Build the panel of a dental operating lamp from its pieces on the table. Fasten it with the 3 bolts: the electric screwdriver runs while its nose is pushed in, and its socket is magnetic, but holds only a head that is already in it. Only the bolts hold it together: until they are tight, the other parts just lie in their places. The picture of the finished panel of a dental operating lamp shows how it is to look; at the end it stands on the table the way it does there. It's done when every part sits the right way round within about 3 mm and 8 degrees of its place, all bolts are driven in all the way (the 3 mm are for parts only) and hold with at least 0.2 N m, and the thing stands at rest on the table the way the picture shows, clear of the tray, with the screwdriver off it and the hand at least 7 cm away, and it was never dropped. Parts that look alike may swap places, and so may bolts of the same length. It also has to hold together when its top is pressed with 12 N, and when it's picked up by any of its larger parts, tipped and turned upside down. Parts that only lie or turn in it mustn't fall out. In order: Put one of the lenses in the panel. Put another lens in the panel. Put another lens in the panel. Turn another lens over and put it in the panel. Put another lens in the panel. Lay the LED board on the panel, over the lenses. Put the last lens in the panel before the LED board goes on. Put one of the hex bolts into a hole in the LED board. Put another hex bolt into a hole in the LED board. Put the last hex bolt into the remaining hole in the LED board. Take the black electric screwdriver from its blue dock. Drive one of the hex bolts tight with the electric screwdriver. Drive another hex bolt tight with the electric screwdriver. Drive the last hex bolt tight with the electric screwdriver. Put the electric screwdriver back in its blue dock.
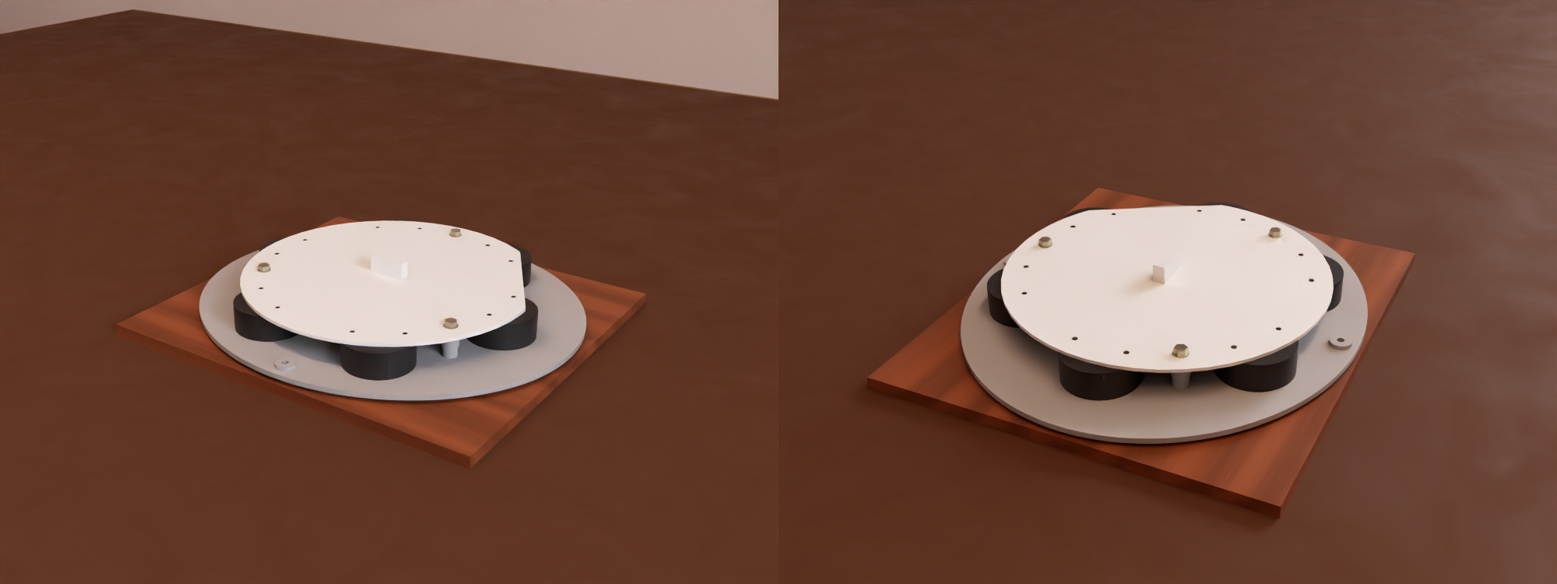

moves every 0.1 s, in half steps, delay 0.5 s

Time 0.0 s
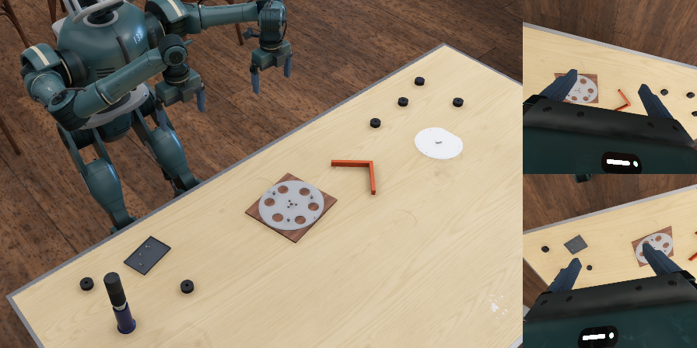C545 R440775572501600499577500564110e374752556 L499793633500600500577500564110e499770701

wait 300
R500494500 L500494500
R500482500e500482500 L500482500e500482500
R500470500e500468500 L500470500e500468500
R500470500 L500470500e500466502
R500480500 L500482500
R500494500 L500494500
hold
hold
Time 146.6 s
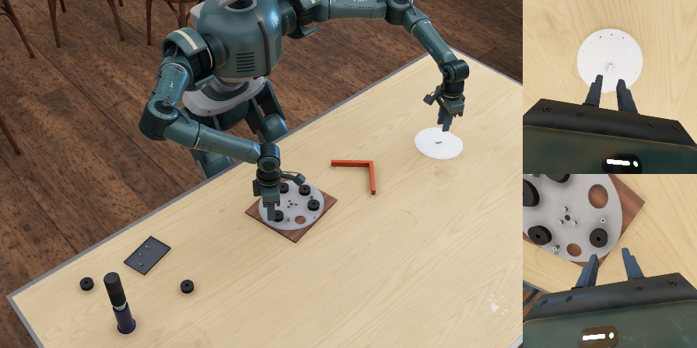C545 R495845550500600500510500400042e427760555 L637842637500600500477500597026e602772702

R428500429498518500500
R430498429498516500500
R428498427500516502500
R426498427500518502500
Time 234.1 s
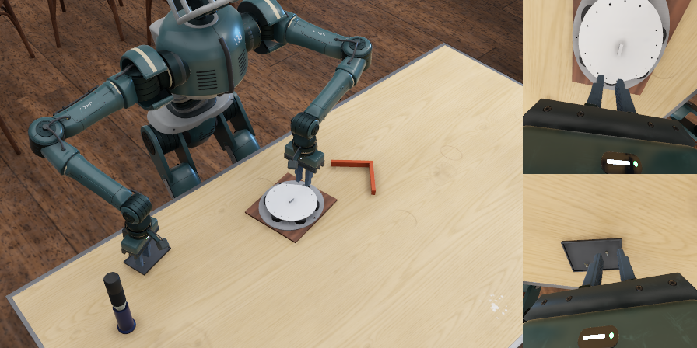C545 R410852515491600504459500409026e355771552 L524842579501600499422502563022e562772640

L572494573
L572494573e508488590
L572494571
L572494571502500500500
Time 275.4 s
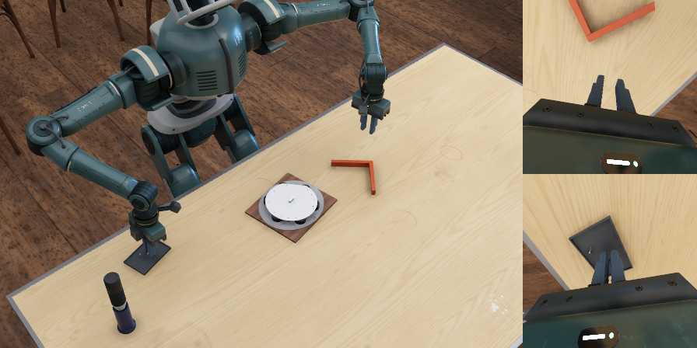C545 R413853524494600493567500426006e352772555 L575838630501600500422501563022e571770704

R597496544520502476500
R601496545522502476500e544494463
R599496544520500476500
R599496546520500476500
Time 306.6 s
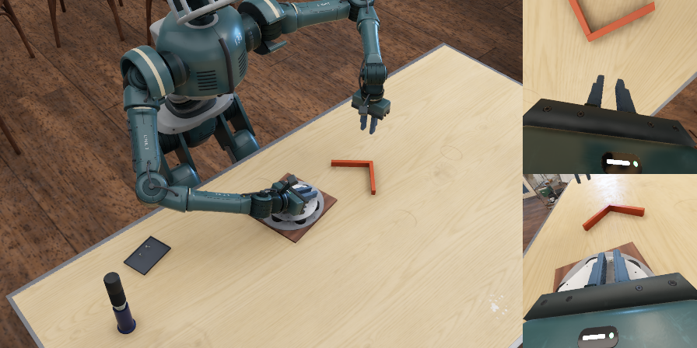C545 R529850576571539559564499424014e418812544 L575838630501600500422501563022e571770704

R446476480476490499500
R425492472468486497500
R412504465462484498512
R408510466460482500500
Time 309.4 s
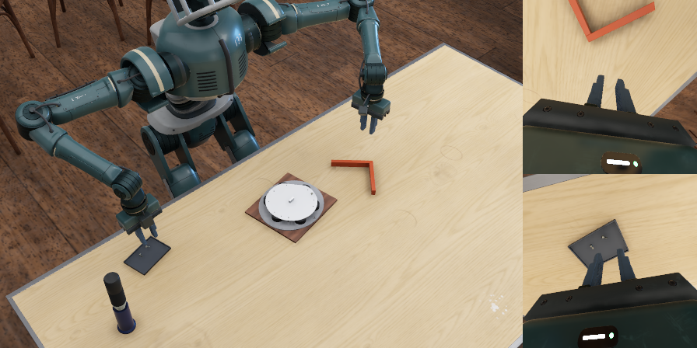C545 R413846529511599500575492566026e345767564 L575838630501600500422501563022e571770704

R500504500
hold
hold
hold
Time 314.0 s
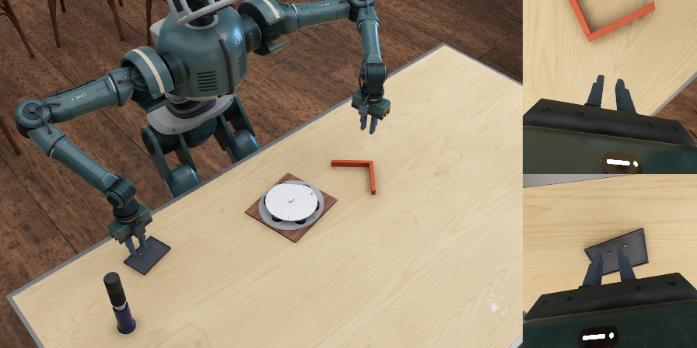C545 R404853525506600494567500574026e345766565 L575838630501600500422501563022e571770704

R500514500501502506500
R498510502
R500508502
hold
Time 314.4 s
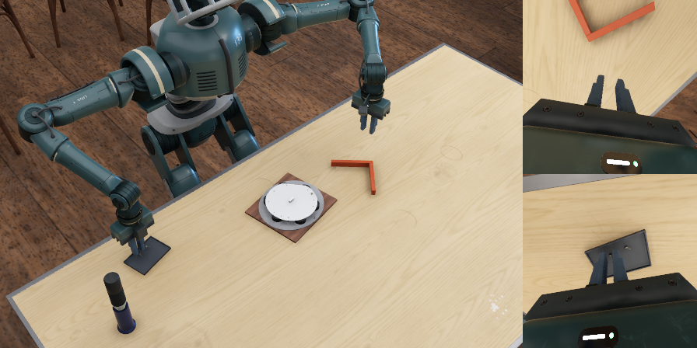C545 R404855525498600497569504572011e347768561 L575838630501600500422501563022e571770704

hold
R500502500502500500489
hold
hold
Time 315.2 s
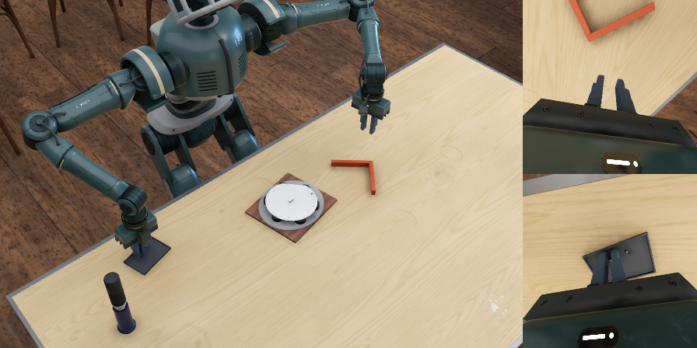C545 R404858526492600498570506571007e349770558 L575838630501600500422501563022e571770704

R500502498
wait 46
R500498498
R500492500
R500478500
R500462500
R504454502500502498500
R513452509502506496500
R532458517507514491500
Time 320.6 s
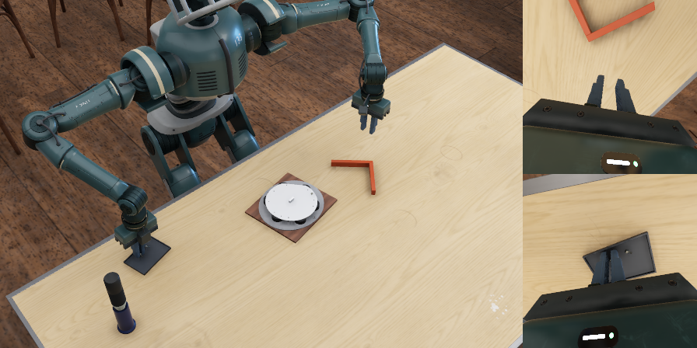C545 R404858525492600498570507571006e350770558 L575838630501600500422501563022e571770704

R551470529513524487500
R571484539518534480500
R582492548522540478500
R590496551526544477500
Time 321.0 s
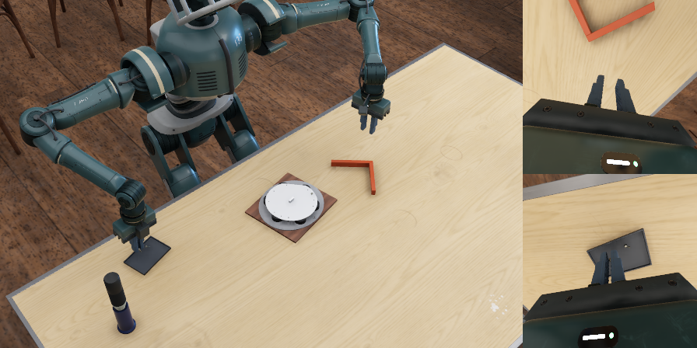C545 R404852525492600498570507571006e348768560 L575838630501600500422501563022e571770704

R592498550530544479500
R590496551532544480500
R590494553534544482500e525512475
R590492553535542484500
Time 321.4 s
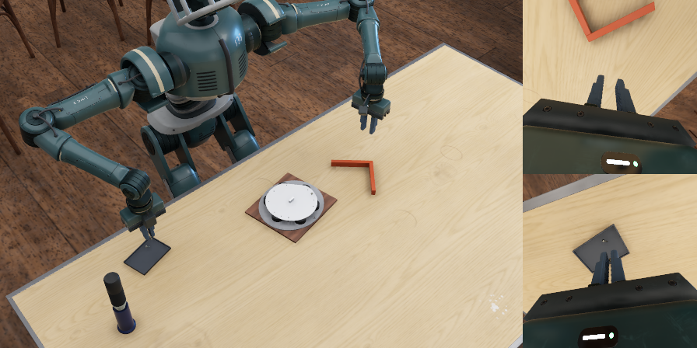C545 R415844531503600507582493557006e349769559 L575838630501600500422501563022e571770704

R592494552537540484500
R590494551539538486500e533522472
R590492549541536488500
R592488550543536489500
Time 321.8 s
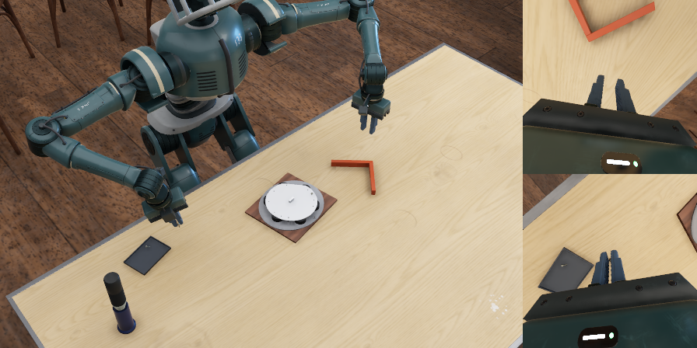C545 R432843541521595521592473528006e353773554 L575838630501600500422501563022e571770704

R590492553547534491500
R588492551548530493500
R588492551548528495500
R590490553550526495500
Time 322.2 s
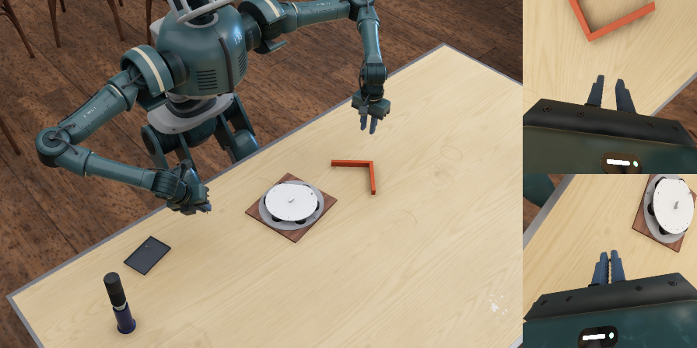C545 R454842554543582538590460485006e360777548 L575838630501600500422501563022e571770704

R588490549552524494500
R581494544548520497500
R569502539542516498500
R551512529532510499500
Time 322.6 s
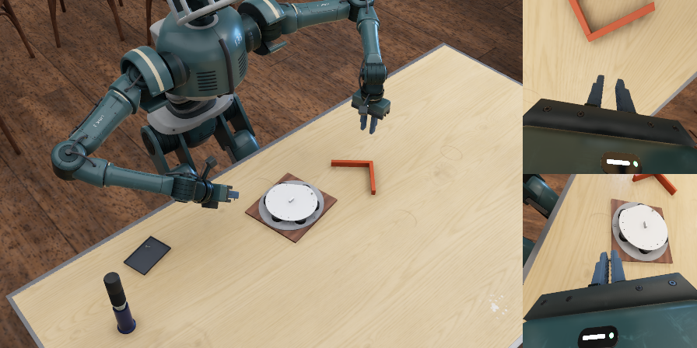C545 R474840565559563551580466450006e370784542 L575838630501600500422501563022e571770704

R530526519520506500500
R515534508510504499500
R504536502
R500530500
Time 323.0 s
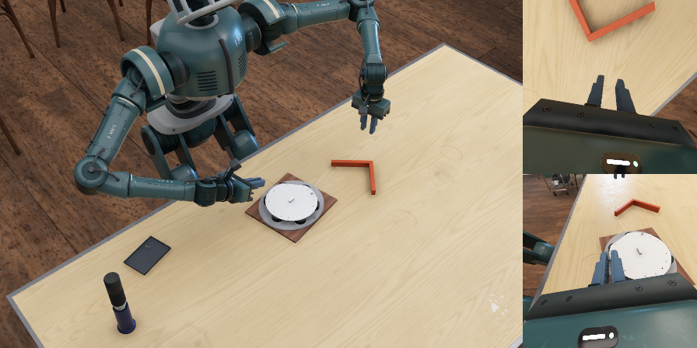C545 R493838576570541559568488428006e383795540 L575838630501600500422501563022e571770704

R498522500
R500512500
hold
R500500500
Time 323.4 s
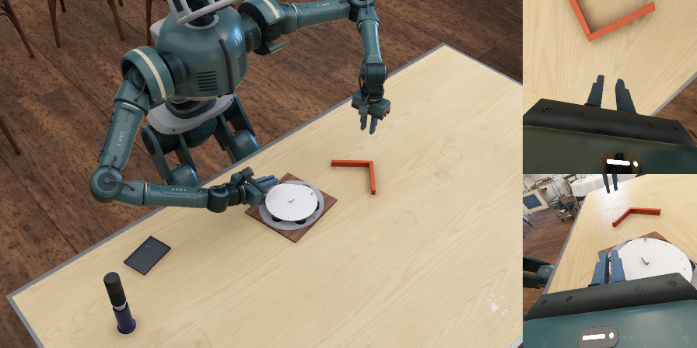C545 R501842581573530561564501423006e389805542 L575838630501600500422501563022e571770704

hold
hold
hold
hold
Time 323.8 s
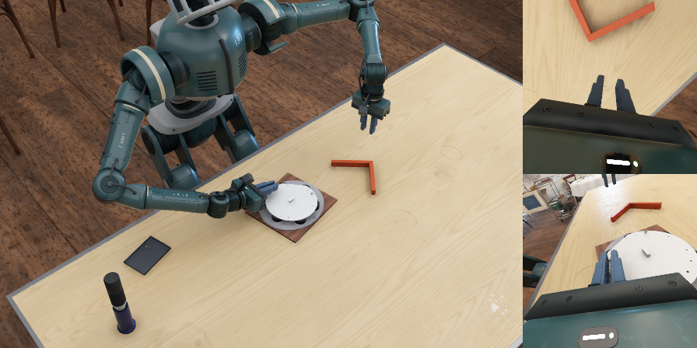C545 R501847581574529561564500423006e390808543 L575838630501600500422501563022e571770704

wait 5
R500502500
R500504500
R500506502
R500508500
R500508500
hold
R500502500
R500504500
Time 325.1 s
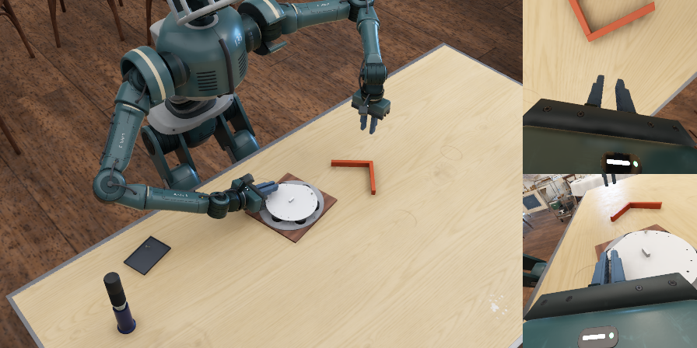C545 R501848581574529561564500423006e390808543 L575838630501600500422501563022e571770704

hold
hold
hold
hold
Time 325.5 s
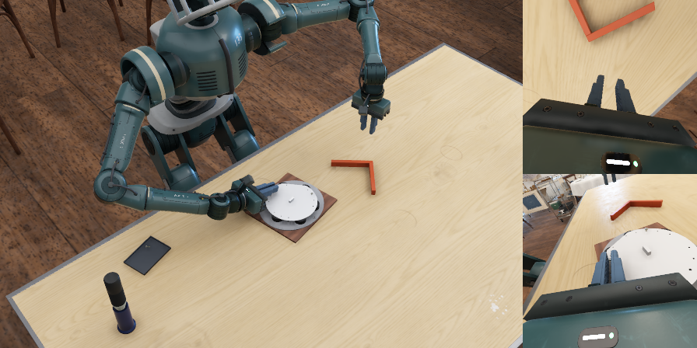C545 R501849581574529561564500423006e390809544 L575838630501600500422501563022e571770704

hold
hold
hold
hold
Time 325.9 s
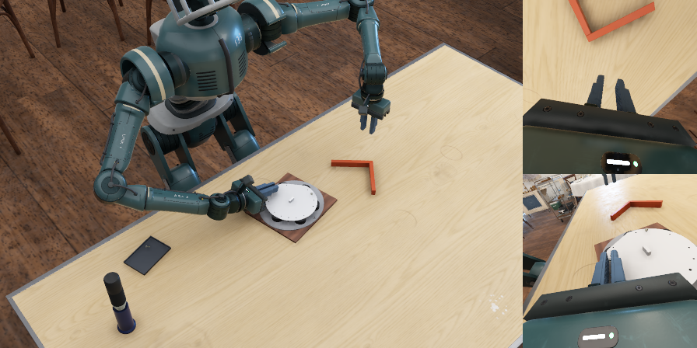C545 R501849581574529561564500423006e390809544 L575838630501600500422501563022e571770704

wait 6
R498504500
hold
R496502500
R496502498
hold
R500502496
R502502496
R504502498
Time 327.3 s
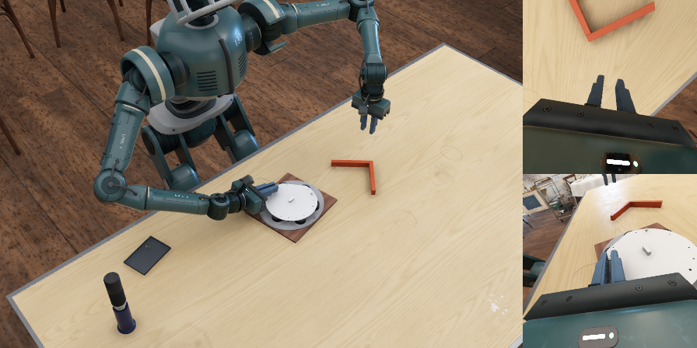C545 R501849581574529561564500423006e390809544 L575838630501600500422501563022e571770704

hold
R502502502
R500500502
hold
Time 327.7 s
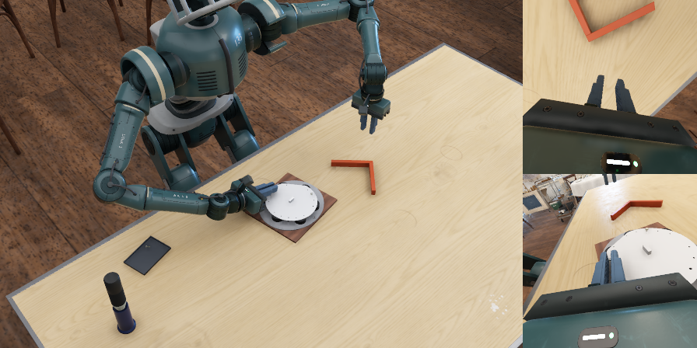C545 R500849581573529561564500423006e390809544 L575838630501600500422501563022e571770704

hold
hold
hold
hold
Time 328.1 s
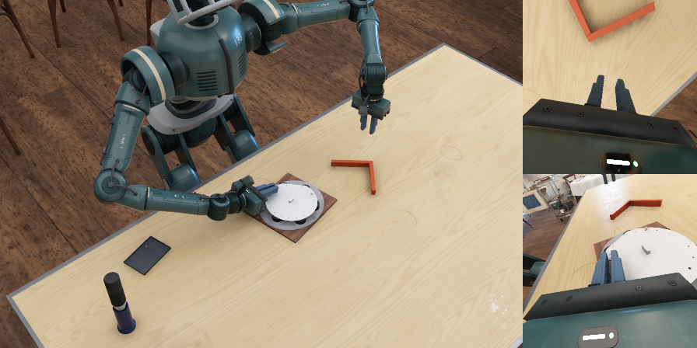C545 R501850580574529561564500423006e390809544 L575838630501600500422501563022e571770704

hold
R500502500
R500504500
R500504500
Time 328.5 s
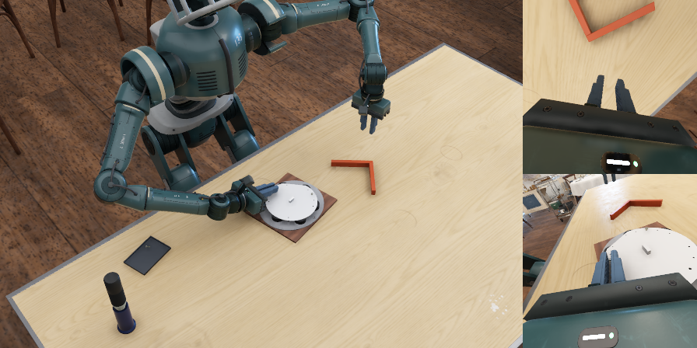C545 R501850581574529561564500423006e390809544 L575838630501600500422501563022e571770704

R500504500
hold
R500502500
hold
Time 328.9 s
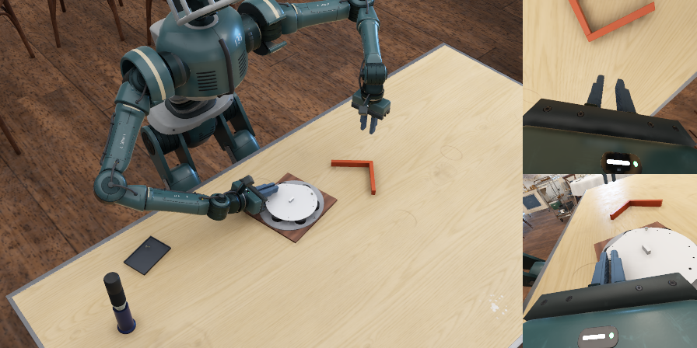C545 R501850581574529561564500423006e390809544 L575838630501600500422501563022e571770704

hold
hold
Re489538529
hold
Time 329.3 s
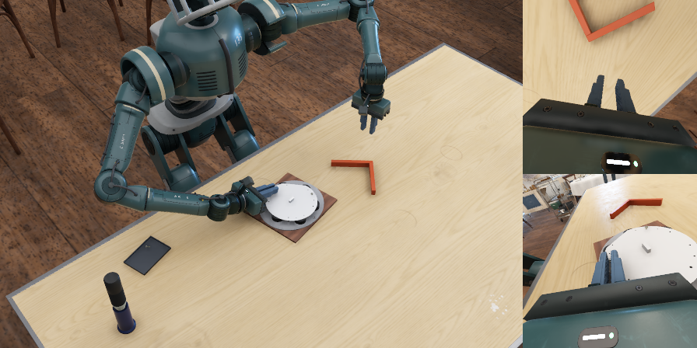C545 R501850580574529561564500423006e390810544 L575838630501600500422501563022e571770704

hold
R500500502500500500514
R500500502500500500508
hold
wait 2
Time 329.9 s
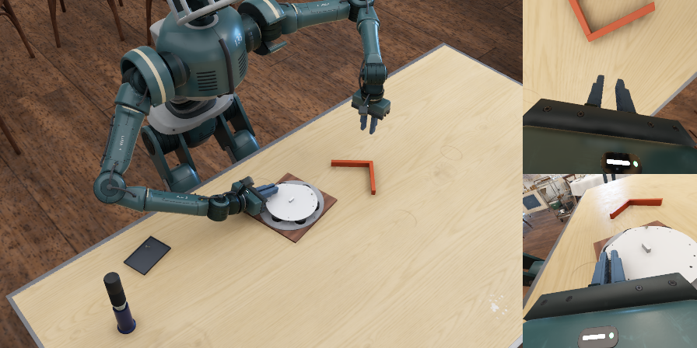C545 R501850580574529561564500423006e388815548 L575838630501600500422501563022e571770704

hold
hold
hold
hold
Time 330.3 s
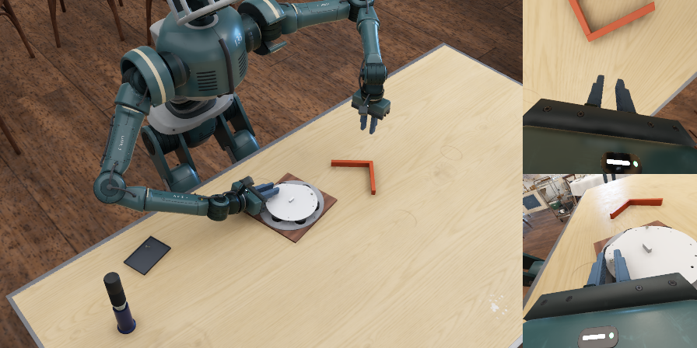C545 R501851581574529561564500423016e388815548 L575838630501600500422501563022e571770704

hold
hold
hold
hold
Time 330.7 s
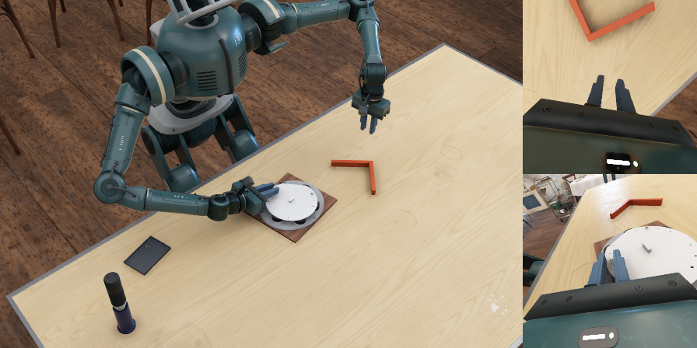C545 R501850581574529561564500423014e389815548 L575838630501600500422501563022e571770704

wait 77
R500496500
R500490500
R500480500
R500466500
R498456498500500502500
R494452497503502506500
R487458493507504513500
R477472488515508525500
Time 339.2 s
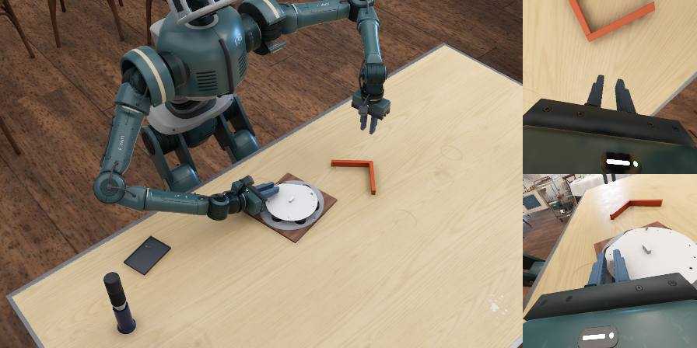C545 R501850581574529561564500423014e388814548 L575838630501600500422501563022e571770704

R468486483520512534500
R460498480525516542500
R455504479527520545512
R453506477527522547500
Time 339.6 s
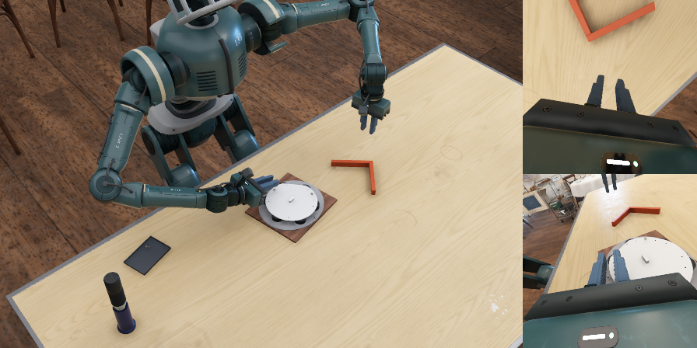C545 R500842580573530561564501423014e387809545 L575838630501600500422501563022e571770704

R453506475527524549500
R453506475525526548500
R453506475523526546500
R453506477523528546500
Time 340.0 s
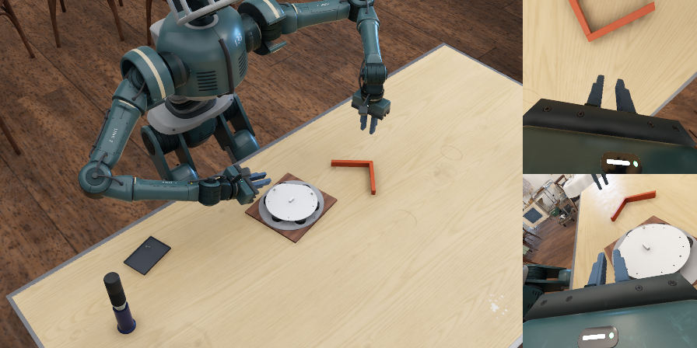C545 R493837577570539559552528419014e382799541 L575838630501600500422501563022e571770704

R453506475523532546500
R453506477521532544500
R453506477521532544500
R453508475521536544500
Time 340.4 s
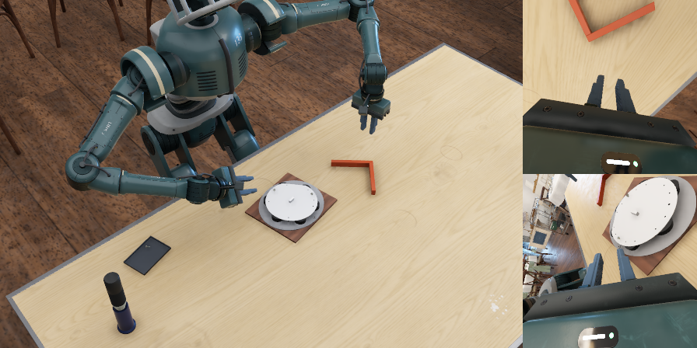C545 R483838572564552556522557421026e376790541 L575838630501600500422501563022e571770704

R455506475519538542500
R453504475517538542500
R453504475515540543500
R453506475514542541500
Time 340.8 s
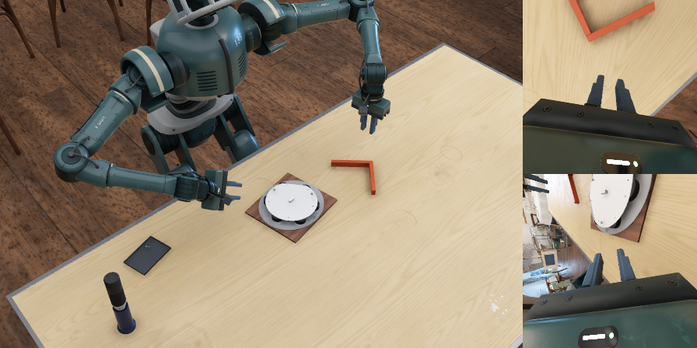C545 R473839566557564552483571432026e370783542 L575838630501600500422501563022e571770704

R453506475512542539500
R453506475512542539500
R453504475510544539500
R453504475508546537500
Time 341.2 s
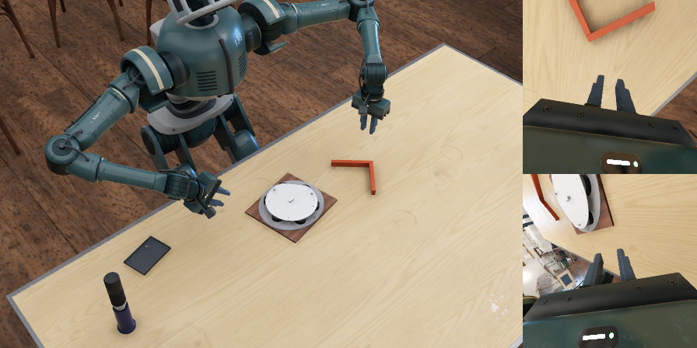C545 R463840561549574547443567452026e365779545 L575838630501600500422501563022e571770704

R451504475506546536500
R451504475506548536500
R453504475506550534500
R453504475503548532500
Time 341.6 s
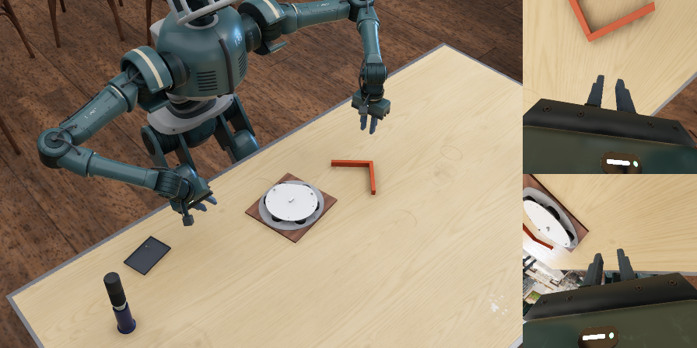C545 R453841555539583540415549482026e360776548 L575838630501600500422501563022e571770704

R451504475499550532500
R451504475499550530500
R453504475497550528500
R451502473495552529500
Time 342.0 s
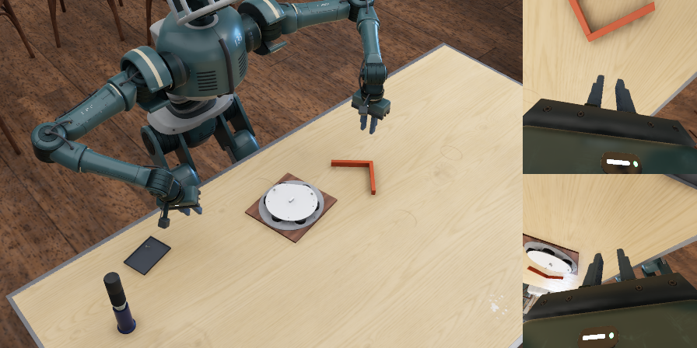C545 R443842550529589534404527512026e357774551 L575838630501600500422501563022e571770704

R451502475495552529500
R451504475493554527500
R451504475491554525500
R451502473490552523500
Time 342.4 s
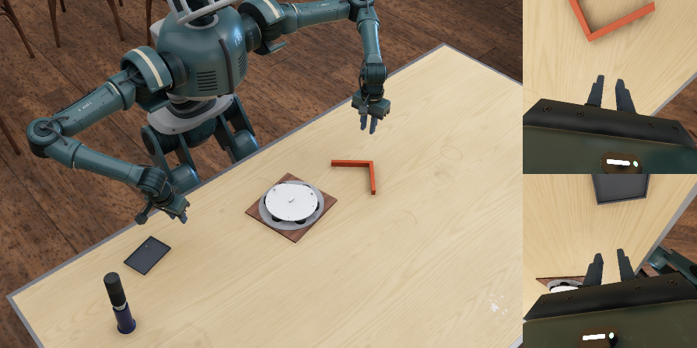C545 R432843544517595525414502552026e353772554 L575838630501600500422501563022e571770704

R455504475488550521500
R459512478488546519500
R468520483490536515500
R479528488493524509500
